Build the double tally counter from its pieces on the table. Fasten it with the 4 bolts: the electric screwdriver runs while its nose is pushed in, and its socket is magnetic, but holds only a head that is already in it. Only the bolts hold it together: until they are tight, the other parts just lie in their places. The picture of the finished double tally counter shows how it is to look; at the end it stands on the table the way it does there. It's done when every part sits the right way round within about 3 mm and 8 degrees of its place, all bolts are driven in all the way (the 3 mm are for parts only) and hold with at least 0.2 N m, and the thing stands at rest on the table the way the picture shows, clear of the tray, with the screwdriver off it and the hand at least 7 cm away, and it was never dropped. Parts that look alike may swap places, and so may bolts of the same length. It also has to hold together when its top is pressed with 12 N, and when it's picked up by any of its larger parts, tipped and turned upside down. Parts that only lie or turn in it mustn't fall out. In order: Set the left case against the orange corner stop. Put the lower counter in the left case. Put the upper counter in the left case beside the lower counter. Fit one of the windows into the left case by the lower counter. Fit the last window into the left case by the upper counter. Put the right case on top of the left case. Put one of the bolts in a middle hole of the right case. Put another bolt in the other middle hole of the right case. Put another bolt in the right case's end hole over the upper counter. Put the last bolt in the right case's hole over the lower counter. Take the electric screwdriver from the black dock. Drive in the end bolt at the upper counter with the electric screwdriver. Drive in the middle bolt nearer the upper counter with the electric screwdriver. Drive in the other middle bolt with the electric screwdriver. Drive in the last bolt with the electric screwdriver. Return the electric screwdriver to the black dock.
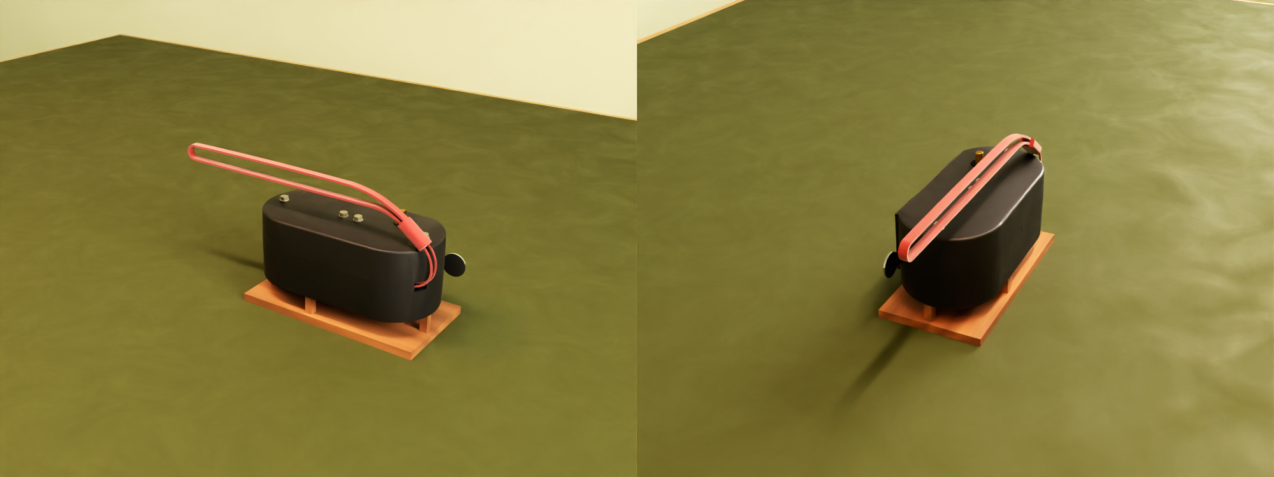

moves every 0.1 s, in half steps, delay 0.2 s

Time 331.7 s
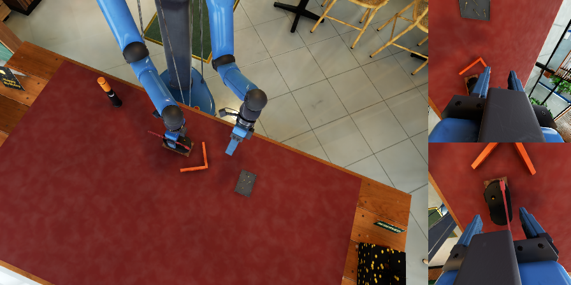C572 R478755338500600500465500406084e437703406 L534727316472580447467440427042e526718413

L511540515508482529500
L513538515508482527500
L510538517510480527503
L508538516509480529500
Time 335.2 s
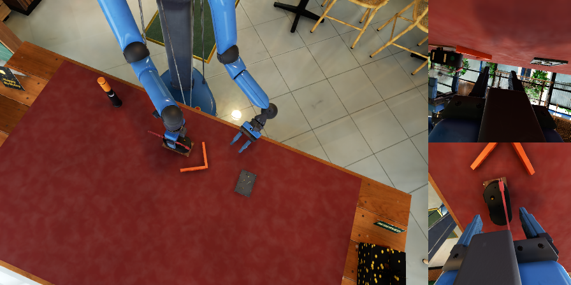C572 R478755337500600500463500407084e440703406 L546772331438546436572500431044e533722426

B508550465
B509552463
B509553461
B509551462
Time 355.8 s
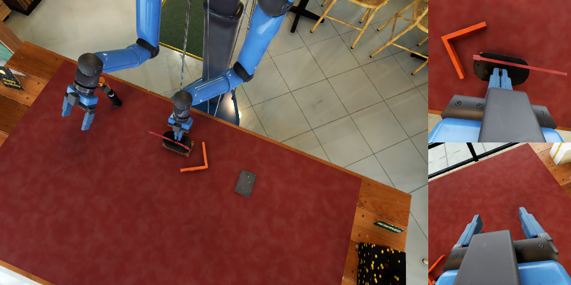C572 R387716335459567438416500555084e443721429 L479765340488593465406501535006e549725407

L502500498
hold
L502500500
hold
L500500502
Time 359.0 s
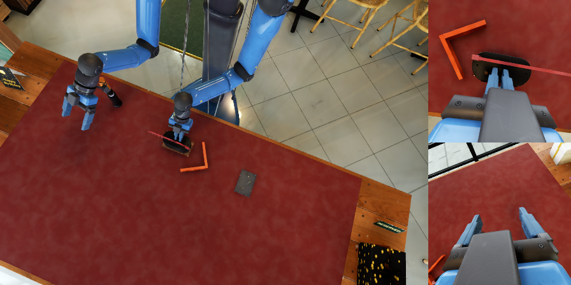C572 R386716335459567438416500555084e443721429 L479767340488593465406501535011e550725408

L500498500
L500496502
L500492502
L502486504
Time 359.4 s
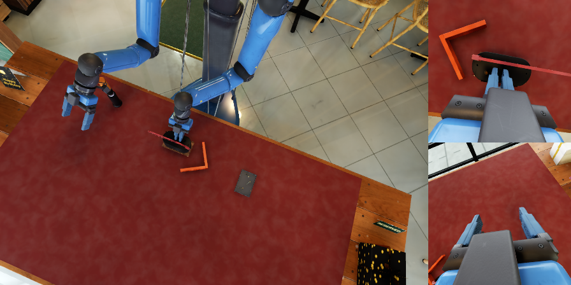C572 R386716335459567438416500555084e443721429 L479767340488593465406501535011e550725408

L502476508
L502466510
L504458512500500500511
L504454512
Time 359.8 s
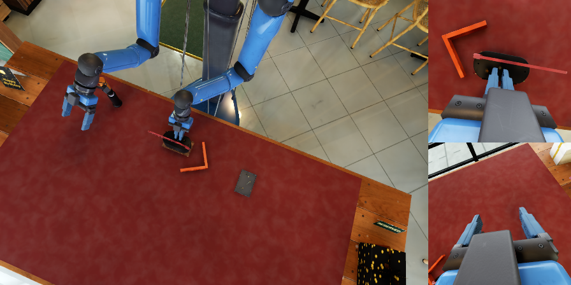C572 R386716335459567438416500555084e443721429 L479764341487593464406501535011e550725408

L502456512500500500519
L502468510
L502482506
L500492502
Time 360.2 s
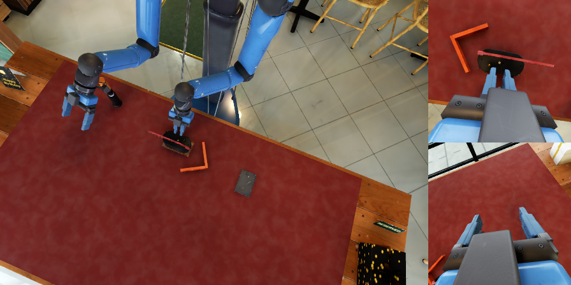C572 R386716336459567438416500555084e443721429 L480754343487593464406500535025e549725408

hold
hold
hold
hold
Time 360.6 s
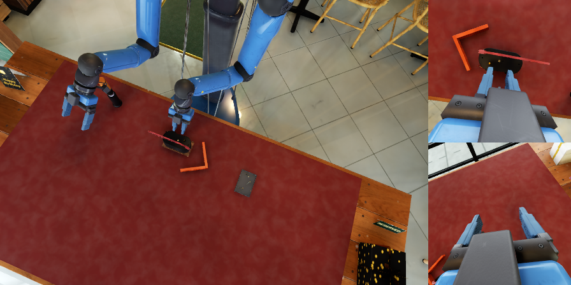C572 R386716335459567438416500555084e443721429 L480752344487593464406501535030e549725408

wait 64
L504500498502498502500
L512502496504494504504
L522506491506488508500
L531508487511480514500
L535508485513476518500
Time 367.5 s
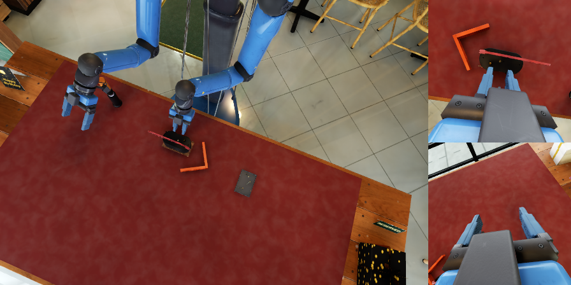C572 R386716336459567438416500555084e443721429 L481752344487593466406499533030e550725408

L537508480515476519500
L539510480515474519500
L539510480515474519500
L537512480515474519500
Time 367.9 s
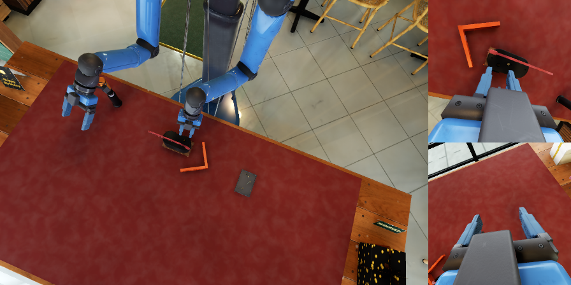C572 R387716336459567438416500555084e443721429 L489754340480594472403484516034e554725410

L537512478515474519500
L539510478515476519500
L539510478515476519505
L539510480515474519500
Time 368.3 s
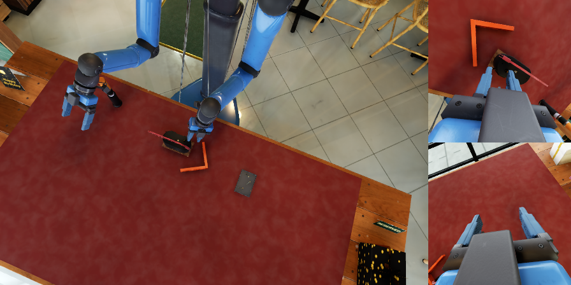C572 R386716336459567438416500555084e443721429 L497757335471593478405469494034e556725412

L539510480515474517503
L537510480515474517500
L537510478515474519500
L539512476515474519500
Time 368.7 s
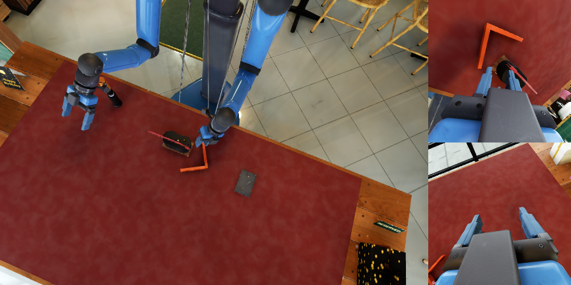C572 R386716335459567438416500555084e443721429 L506759331461590483414458472034e557725413

L539510476515474519500
L539508476515476517500
L539508476515476517500
L537508478515474519506
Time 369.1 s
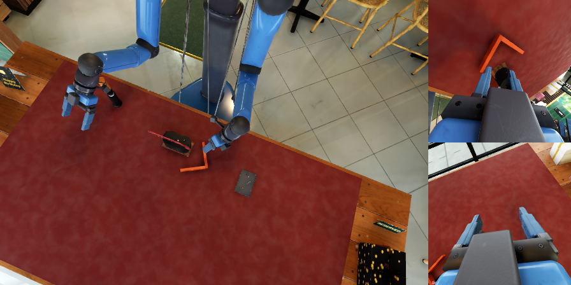C572 R386716335459567438416500555084e443721429 L514761326451586484429450450037e557725413

L539506478515474519504
L541506478515474517500
L539508476515474517500
L539508476515474519500
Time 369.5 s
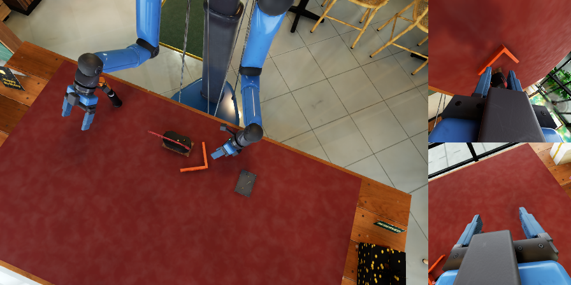C572 R386716335459567438416500555084e443721429 L523763321442579483448448432037e557725410

L539508476515474519500
L539508478515474519500
L539508478515476517500
L539508476515476517505
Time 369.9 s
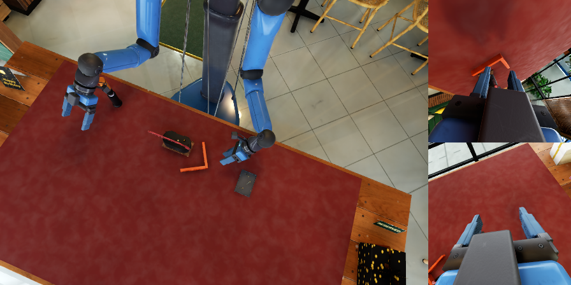C572 R386716335459567438416500555084e443721429 L532765315434572480471451418041e558725406

L539510474515474519503
L541510474515474519500
L541508474515474519500
L539508474517474519500
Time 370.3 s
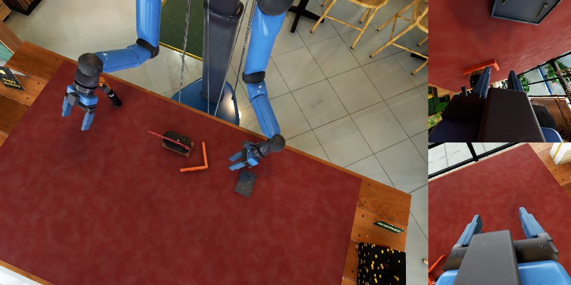C572 R386716336459567438416500555084e443721429 L540767310428565475495458409046e561725402

L539508474517474517500
L541510474515474517500
L541510476515474519500
L541508476515474519500
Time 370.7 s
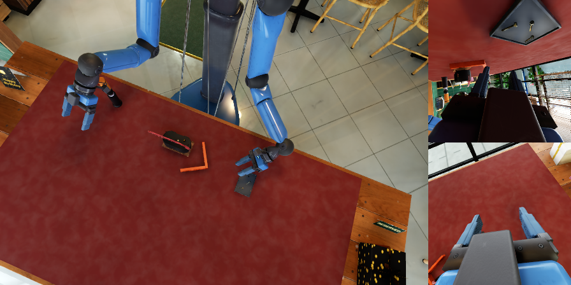C572 R387716335459567438416500555084e443721429 L549769304425557468518471406044e564724397

L541508474515474517500
L541508476515476517500
L539508478515476517500
L531506481511480514500
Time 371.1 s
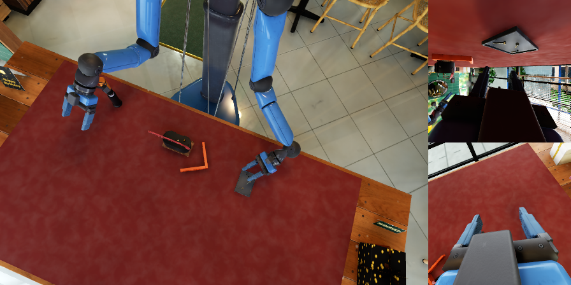C572 R387716335459567438416500555084e443721429 L559771299424550459540486409044e568722392

L522506487506486510500
L512504494504492506500
hold
hold
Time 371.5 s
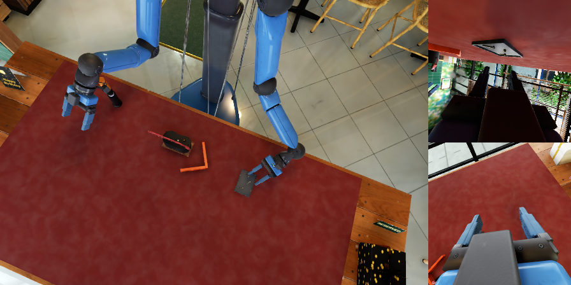C572 R387716335459567438416500555084e443721429 L566772295425545452554499416044e571721389

hold
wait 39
L500500500500500500492
L498502498
L496506496500498500473
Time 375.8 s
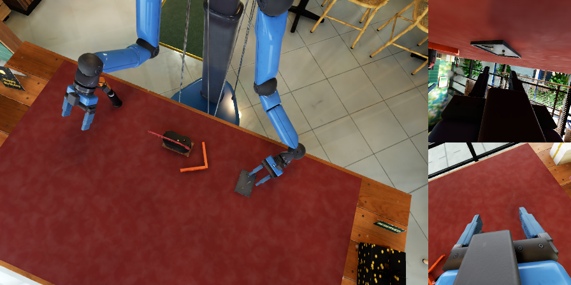C572 R386716335459567438416500555084e443721429 L566773294425545451555500416044e572721389

L492512496
L490516496500496500475
L492516496
L494516498
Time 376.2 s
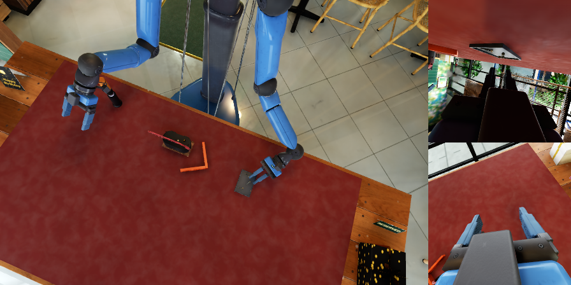C572 R387716335459567438416500555084e443721429 L565775293426545450556500417014e571721389

L498512498
L500512500
L500512500
L498512500
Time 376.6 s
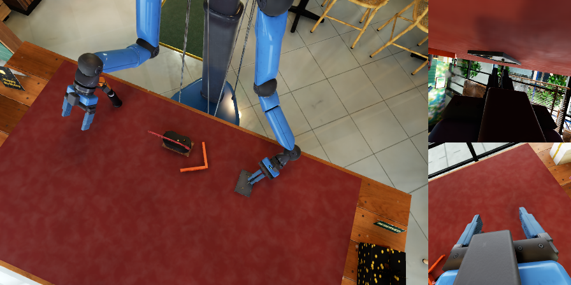C572 R386716335459567438416500555084e443721429 L564778293426545450557500418011e571720388

L500510498
L500512498
L502512500
L500512502
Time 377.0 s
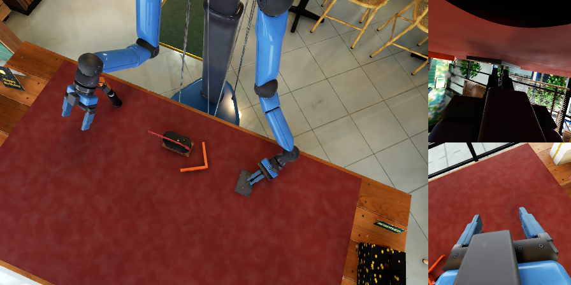C572 R386716336459567438416500555084e443721429 L564781293426545449557500418011e572720386

L500508500
L500506500
hold
hold
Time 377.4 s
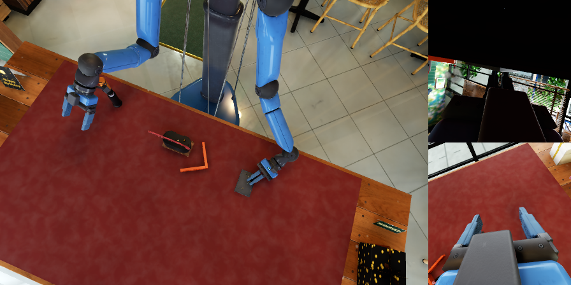C572 R387716335459567438416500555084e443721429 L564783293426545449557500418011e573719385

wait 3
L500502502500500498489
hold
L500502500
hold
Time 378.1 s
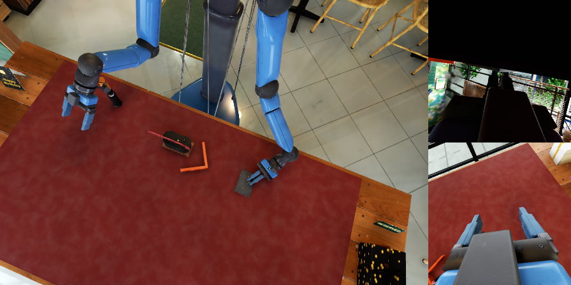C572 R386716336459567438416500555084e443721429 L564783293427545449557500418010e573719385

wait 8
L500500500
L500498500
L500490500
L498482500
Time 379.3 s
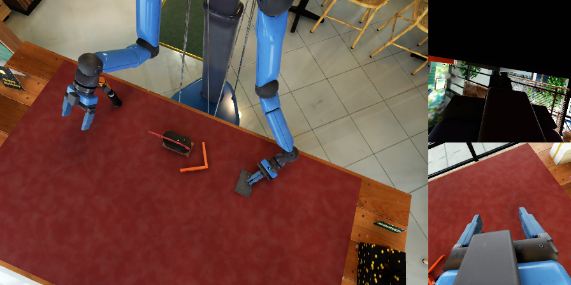C572 R386716336459567438416500555084e443721429 L564783293427546449557500418006e573719385

L498476500
L500470500500500502500
L502472500
L502482500
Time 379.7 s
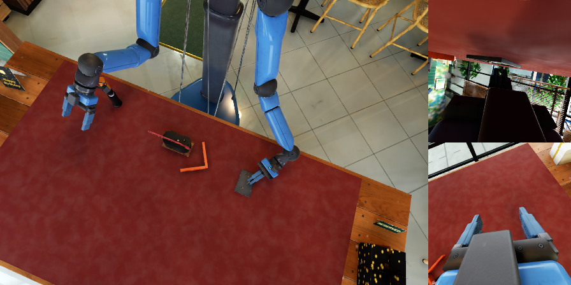C572 R386716335459567438416500555084e443721429 L563779293427546449557500418006e572720387

L500490500
L500496500
hold
hold
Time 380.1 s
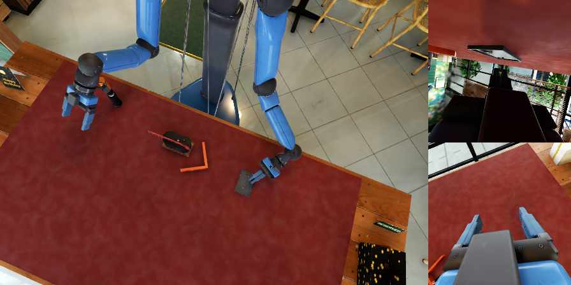C572 R387716335459567438416500555084e443721429 L564775293427545449557500418006e571721389

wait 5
L494498504498504496500
L488496508496508494500
L477494515492514488500
L467492519487520484500
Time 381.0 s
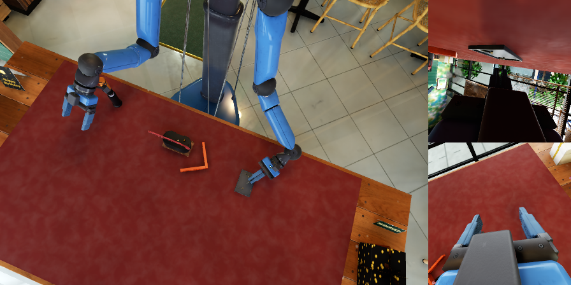C572 R387716335459567438416500555084e443721429 L563775293426546450555498417006e571721389

L459490526485524483500
L457490526485526481500
L457492524485526481500
L459490524485526483500
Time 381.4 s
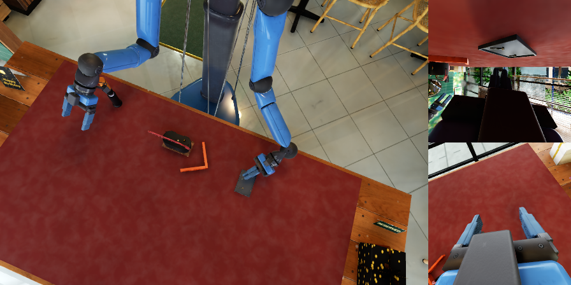C572 R386716335459567438416500555084e443721429 L555773298425551457540484410006e567722393

L459490526485526483500
L459490526485526481500
L459490526485526481500
L461490524485526481500
